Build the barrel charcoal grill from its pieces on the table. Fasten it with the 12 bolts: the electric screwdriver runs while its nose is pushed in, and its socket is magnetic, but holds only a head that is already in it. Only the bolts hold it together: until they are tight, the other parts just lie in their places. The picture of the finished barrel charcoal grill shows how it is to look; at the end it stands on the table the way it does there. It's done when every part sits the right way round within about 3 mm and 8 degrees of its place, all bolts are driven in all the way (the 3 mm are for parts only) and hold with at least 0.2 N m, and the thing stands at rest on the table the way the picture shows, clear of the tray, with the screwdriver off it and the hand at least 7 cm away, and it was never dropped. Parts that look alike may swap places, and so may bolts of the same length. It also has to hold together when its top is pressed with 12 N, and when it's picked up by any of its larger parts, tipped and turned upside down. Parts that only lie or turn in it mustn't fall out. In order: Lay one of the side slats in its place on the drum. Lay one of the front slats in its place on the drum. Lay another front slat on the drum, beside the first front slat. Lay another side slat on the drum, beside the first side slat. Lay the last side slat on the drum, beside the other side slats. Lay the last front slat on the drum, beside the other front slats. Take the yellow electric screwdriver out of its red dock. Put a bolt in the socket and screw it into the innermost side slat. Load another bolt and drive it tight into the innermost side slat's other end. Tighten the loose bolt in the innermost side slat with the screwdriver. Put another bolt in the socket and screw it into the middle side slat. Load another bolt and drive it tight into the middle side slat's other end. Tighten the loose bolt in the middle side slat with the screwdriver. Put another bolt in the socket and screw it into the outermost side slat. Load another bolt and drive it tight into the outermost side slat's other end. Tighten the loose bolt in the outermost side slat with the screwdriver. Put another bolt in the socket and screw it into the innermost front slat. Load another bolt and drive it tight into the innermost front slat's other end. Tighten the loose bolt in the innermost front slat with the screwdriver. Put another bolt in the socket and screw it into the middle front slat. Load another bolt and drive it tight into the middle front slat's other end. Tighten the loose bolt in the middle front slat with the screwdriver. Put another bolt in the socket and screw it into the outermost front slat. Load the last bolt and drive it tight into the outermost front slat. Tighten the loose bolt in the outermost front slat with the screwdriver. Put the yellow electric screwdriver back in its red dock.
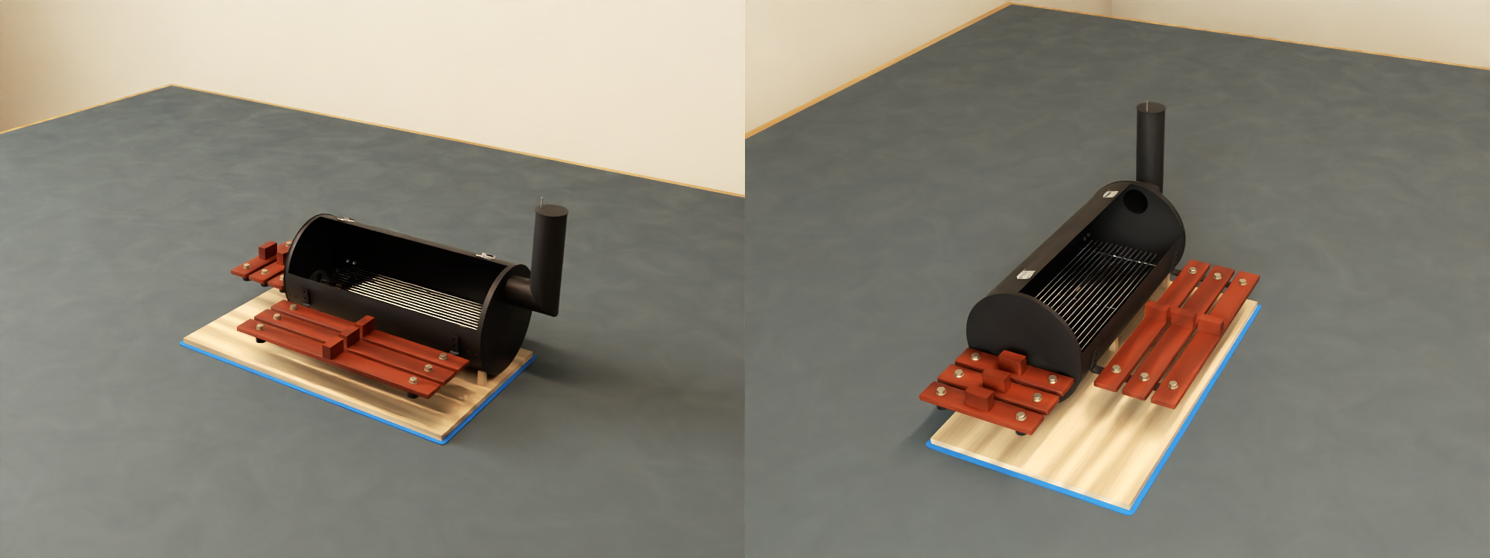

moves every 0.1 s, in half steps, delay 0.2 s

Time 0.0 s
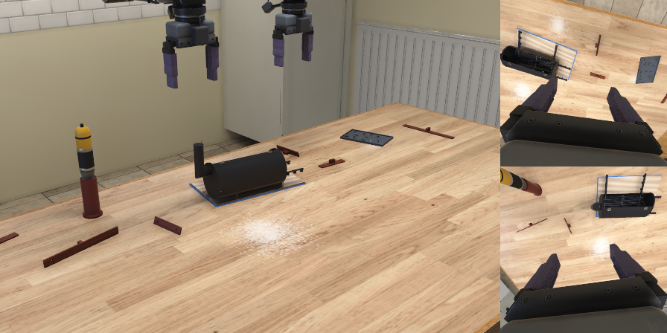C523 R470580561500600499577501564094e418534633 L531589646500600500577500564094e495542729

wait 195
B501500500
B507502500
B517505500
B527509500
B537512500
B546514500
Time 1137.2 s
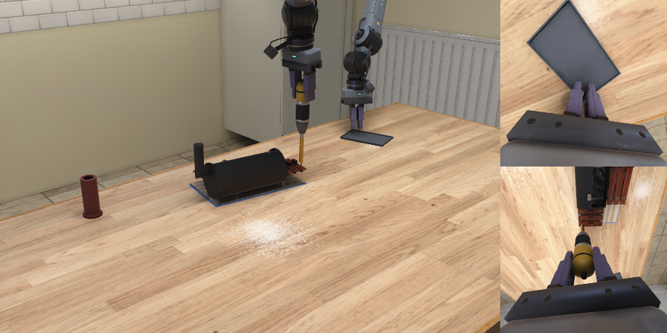C523 R535605614510599508436500577035e473496584 L589660715503599486401501489012e614532769

R501502498
R500502500
R500502500
hold
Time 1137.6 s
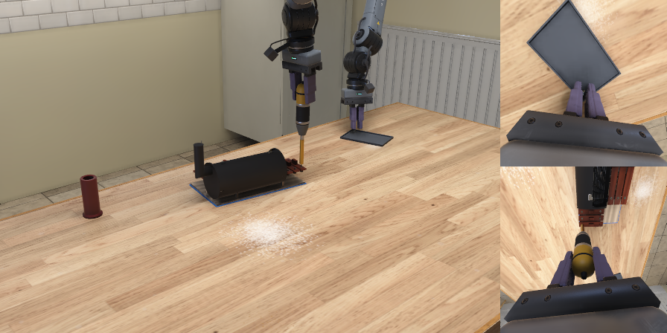C523 R535606614510599507436501577035e473497584 L589660715503599486401501489012e614532769

hold
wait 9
R501498498
R503500499
hold
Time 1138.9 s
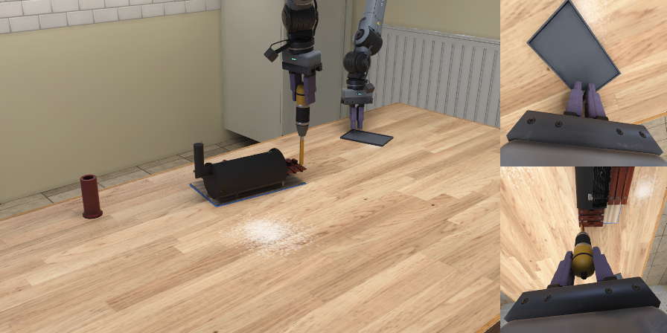C523 R535606614510599507436501577035e473497584 L589660715503599486401501489012e614532769

R502500501
R500502500
hold
R500500500
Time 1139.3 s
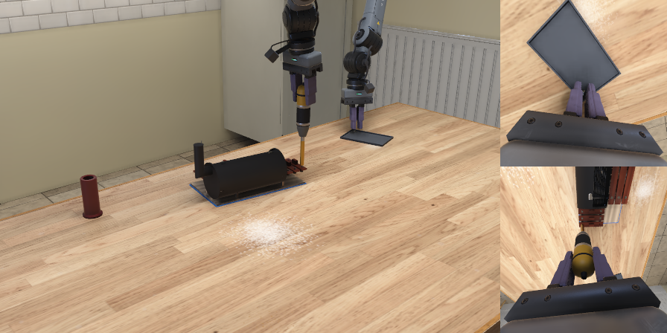C523 R535607614510599507436501577035e473497584 L589660715503599486401501489012e614532769

R500500500
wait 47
L500502500
R501500498 L500506500500496500500
L498510499500492500500
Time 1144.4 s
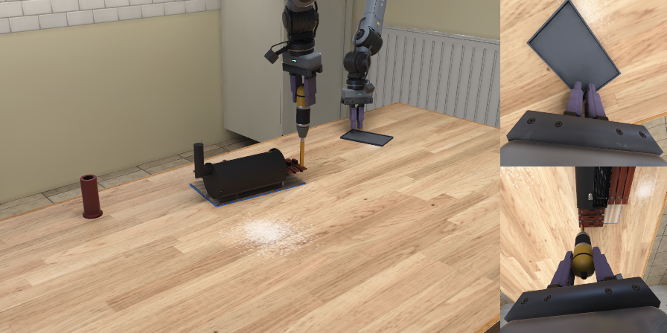C523 R535607614510599507436501577035e473497584 L589660715503599486401501489012e614533769

L498512499500490500500
R502500501 L500512500500490500500
L502510501
R501500503 L500508500500496500500
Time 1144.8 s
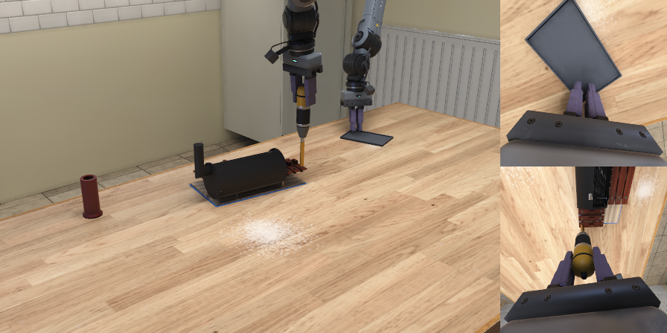C523 R535607614510599508436500577035e473497584 L589663715504599486402501482012e613534769

R499500504 L500506500
R496500500 L500504500500500500488
hold
R497500497
